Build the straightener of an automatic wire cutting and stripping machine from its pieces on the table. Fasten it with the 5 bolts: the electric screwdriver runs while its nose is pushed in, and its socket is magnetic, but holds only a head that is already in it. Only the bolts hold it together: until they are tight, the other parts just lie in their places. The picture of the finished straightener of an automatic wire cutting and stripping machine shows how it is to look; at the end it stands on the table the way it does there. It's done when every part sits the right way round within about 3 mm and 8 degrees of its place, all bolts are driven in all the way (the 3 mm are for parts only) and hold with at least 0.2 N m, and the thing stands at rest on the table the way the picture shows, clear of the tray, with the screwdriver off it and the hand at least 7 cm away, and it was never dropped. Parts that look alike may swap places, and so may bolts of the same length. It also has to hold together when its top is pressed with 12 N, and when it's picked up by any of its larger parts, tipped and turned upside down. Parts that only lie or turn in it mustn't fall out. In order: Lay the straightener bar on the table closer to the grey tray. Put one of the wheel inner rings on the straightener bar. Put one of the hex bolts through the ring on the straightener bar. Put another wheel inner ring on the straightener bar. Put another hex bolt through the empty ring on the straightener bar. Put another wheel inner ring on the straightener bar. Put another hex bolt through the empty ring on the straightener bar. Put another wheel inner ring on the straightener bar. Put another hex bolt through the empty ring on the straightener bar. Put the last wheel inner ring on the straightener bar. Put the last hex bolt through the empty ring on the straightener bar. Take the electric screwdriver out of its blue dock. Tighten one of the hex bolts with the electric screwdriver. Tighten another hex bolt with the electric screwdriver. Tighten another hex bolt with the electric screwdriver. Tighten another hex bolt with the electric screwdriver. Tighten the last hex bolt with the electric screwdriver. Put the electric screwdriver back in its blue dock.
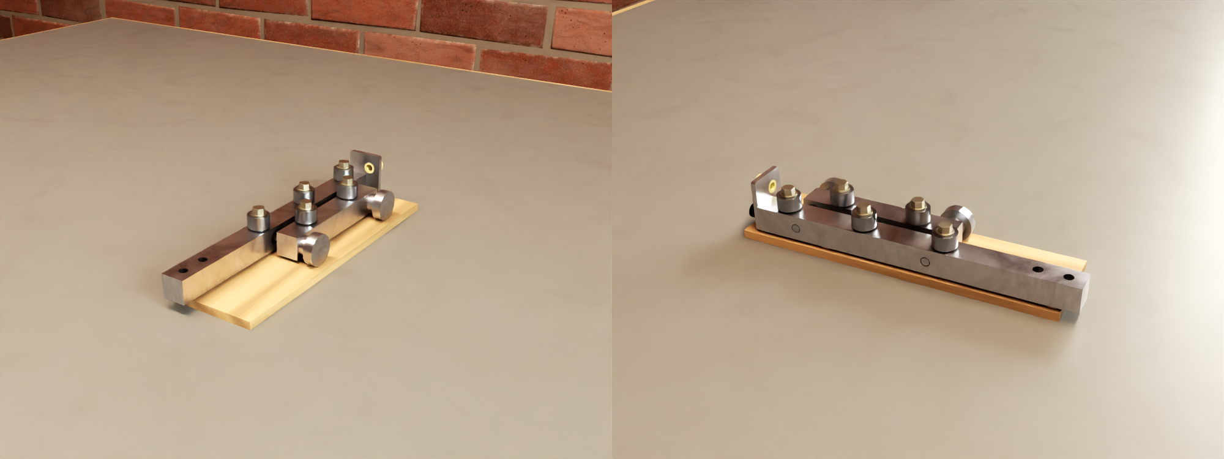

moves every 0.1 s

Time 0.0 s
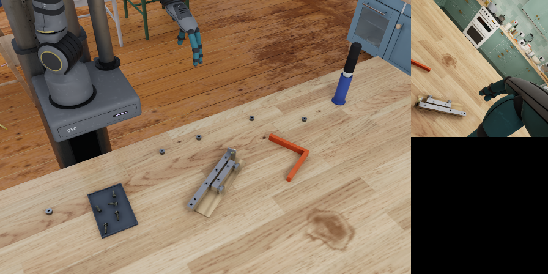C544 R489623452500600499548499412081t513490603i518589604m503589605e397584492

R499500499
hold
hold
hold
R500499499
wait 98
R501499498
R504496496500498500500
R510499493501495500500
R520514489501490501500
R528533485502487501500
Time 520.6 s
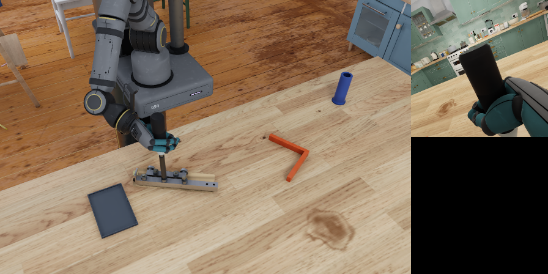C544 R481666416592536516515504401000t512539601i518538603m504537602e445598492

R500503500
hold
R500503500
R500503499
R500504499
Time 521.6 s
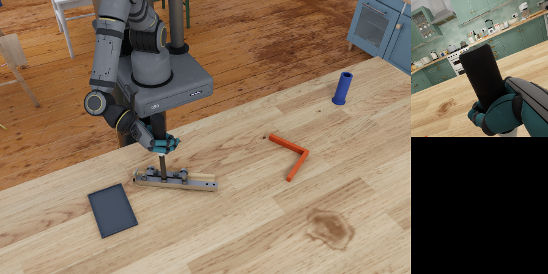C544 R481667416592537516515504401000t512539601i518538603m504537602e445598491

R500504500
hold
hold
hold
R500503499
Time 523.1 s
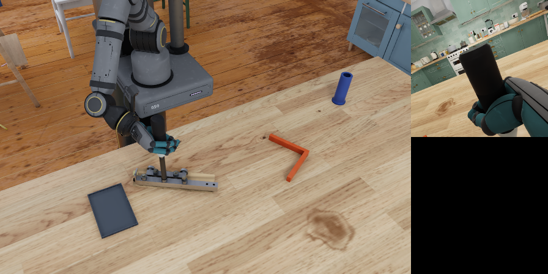C544 R481668416592537516515504401000t512539601i518538603m504537602e445599490

R500505500
hold
hold
hold
R500502499
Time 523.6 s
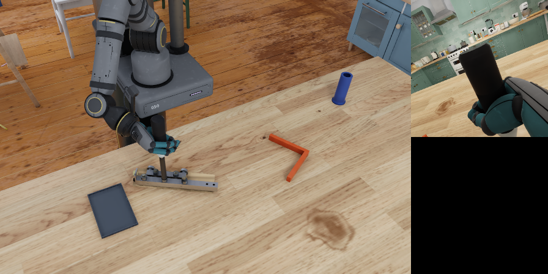C544 R481668416592537516516504401000t512539601i518538603m504537602e445599490

R500501499
R500499500
R500497500
R500496500
R500495499
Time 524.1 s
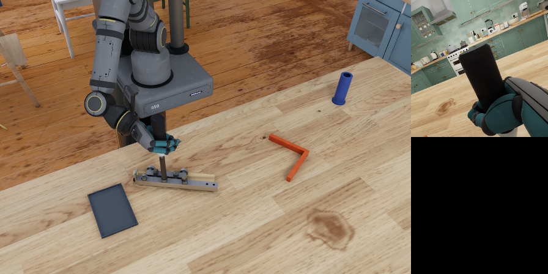C544 R481667416592537516515504401000t512539601i518538603m504537602e445599491

R500494499
R500493500
R500493500
hold
hold
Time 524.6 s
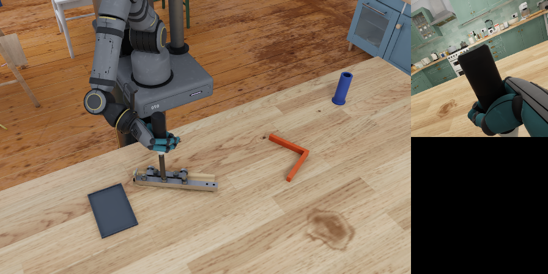C544 R481665416592536516515504401000t512539601i518538603m504537602e445598492

hold
hold
hold
hold
hold
hold
hold
hold
Ri497474480
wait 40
R503497500
R508493500499500500500
R518491499
R530493498
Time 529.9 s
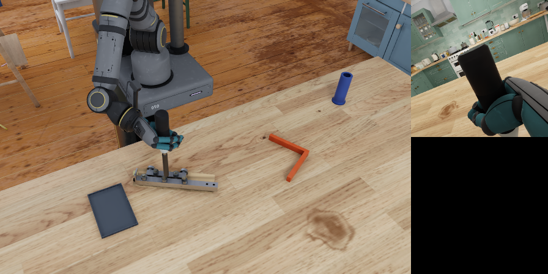C544 R484663416592536515515504401000t512539601i518538602m504537602e446597493

R535497497500499499500
R532501498
R521502499
hold
R504500500
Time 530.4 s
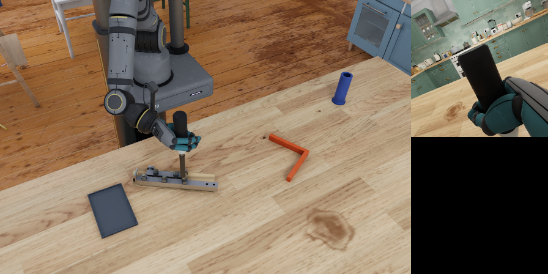C544 R494664415592534516516504401000t512539601i518538602m504537602e449597492

hold
Rt511523486
hold
hold
Rt511523487
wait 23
R500499499
R501499499
hold
R501500499
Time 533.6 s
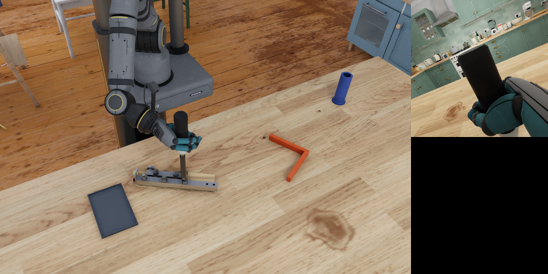C544 R495664415592534516516503401000t512539601i518538602m504537602e449597492

hold
hold
R500501500
hold
R499501500
hold
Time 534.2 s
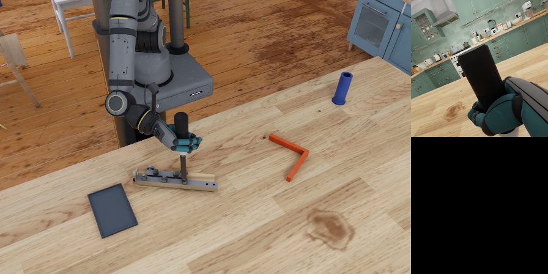C544 R495664415592534516516503401000t512539601i518538602m504537602e449598492

R499501500
hold
R500501500
hold
R500499500
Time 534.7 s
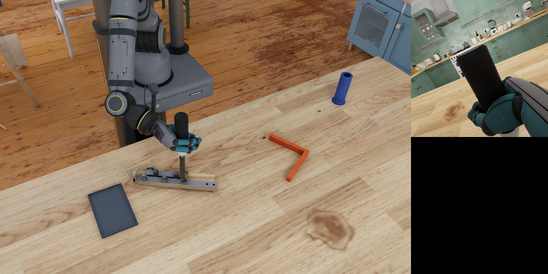C544 R495665415592535516516503401000t512539601i518537602m504537602e449598492

hold
hold
hold
hold
hold
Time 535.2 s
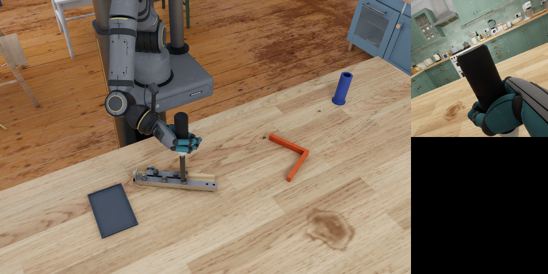C544 R495665415592535516516503401000t512539601i518537602m504537602e449598492

hold
hold
hold
hold
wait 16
R501500499
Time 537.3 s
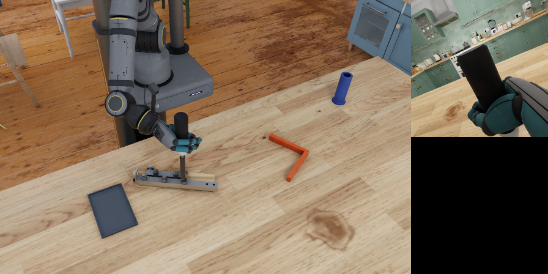C544 R495665415592535516516503401000t512539601i518537602m504537602e449598492

R502500499
R503501499
R503500500i497474480
R503500500
R502501500
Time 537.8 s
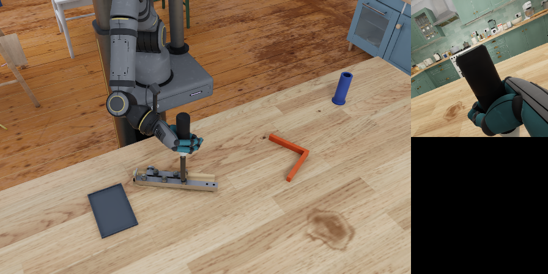C544 R496665415592535516516503401000t512539601i518537602m504537602e449598491

hold
R500502500
R499503500
hold
R499504500
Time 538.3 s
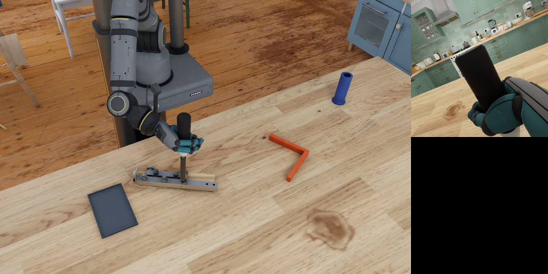C544 R496665415592535516516503401000t512539601i518537602m504537602e449598491

hold
hold
R500502499
hold
hold
R500500500
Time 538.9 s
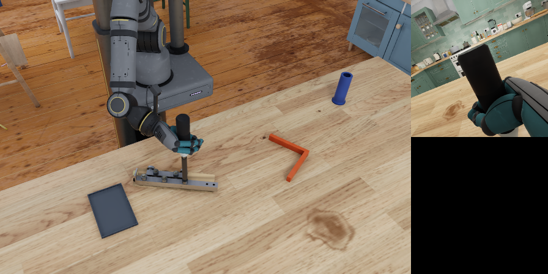C544 R496666415592535516516503401000t512539601i518537602m504537602e449598491

hold
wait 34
R500502499
R500503499
hold
R500504500
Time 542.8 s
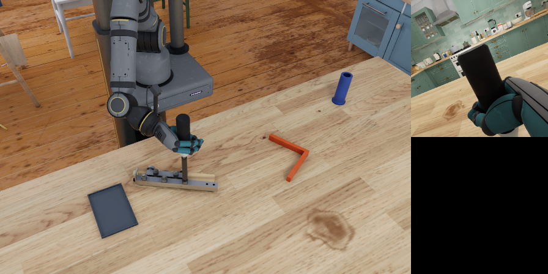C544 R496666415592535516516503401000t512539601i518537602m504537602e449598491

hold
R500504500
hold
hold
R500503499
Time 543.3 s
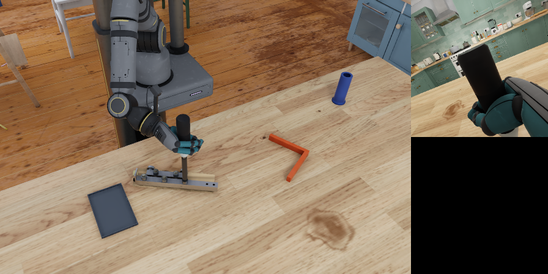C544 R496666415592535516516503401000t512539601i518537602m504537602e449598491

R500503499
hold
R500503500
R500503500
R500504500
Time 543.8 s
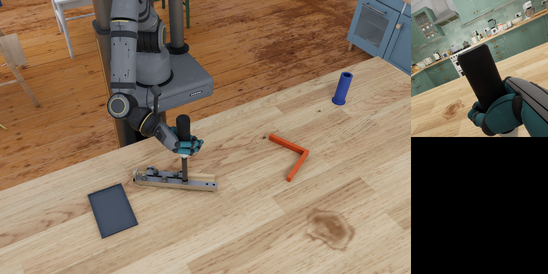C544 R496667415592535516516503401000t512539601i518537602m504537602e449598491

hold
hold
R500503499
R500503499
hold
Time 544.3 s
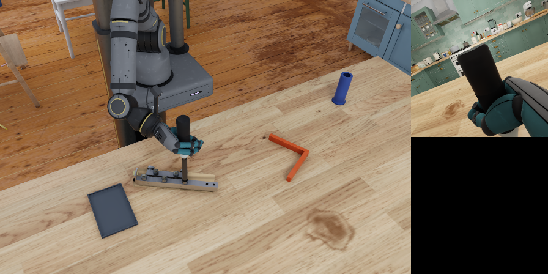C544 R496667415592536516516503401000t512539601i518537602m504537602e449599490

R500503499
R500504499
hold
hold
hold
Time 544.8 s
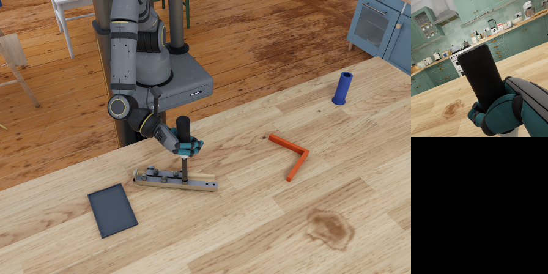C544 R496667415592536516516503401000t512539601i518537602m504537602e449599490

R500504500
hold
hold
R500504499
hold
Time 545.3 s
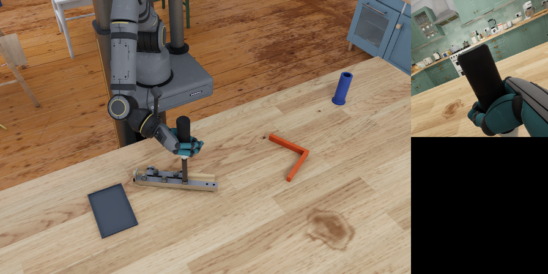C544 R496668415592536516516503401000t512539601i518537602m504537602e449599490

R499504499
hold
R500505500
R500505499500501499500
hold
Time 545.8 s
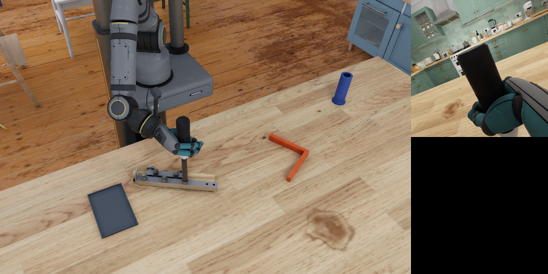C544 R496668415592536516516503401000t512539601i518537602m504537602e449599490

hold
hold
hold
R500502499
R500500499
